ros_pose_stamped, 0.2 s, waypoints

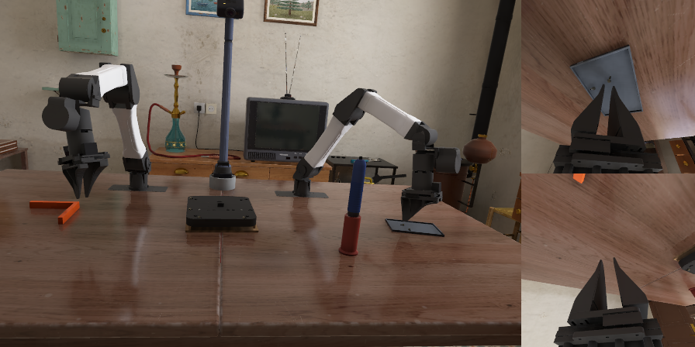R 472 -344 104, 22 19 -96, -68 74 -1, 18. L 368 555 32, 15 5 -99, -71 70 -7, 13. Camera 1360 -9 386, -97 11 -23, 10 99 7
right_pose: {position: {x: 0.4716, y: -0.3435, z: 0.1039}, orientation: {x: -0.360, y: 0.921, z: 0.049, w: 0.137}}
right_gripper: {position: 0.0182}
left_pose: {position: {x: 0.3681, y: 0.5551, z: 0.0323}, orientation: {x: -0.388, y: 0.918, z: -0.003, w: 0.078}}
left_gripper: {position: 0.0130}

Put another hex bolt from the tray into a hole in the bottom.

right_pose: {position: {x: 0.4716, y: -0.3436, z: 0.1042}, orientation: {x: -0.360, y: 0.921, z: 0.049, w: 0.137}}
left_pose: {position: {x: 0.3687, y: 0.5554, z: 0.0310}, orientation: {x: -0.389, y: 0.918, z: -0.003, w: 0.079}}
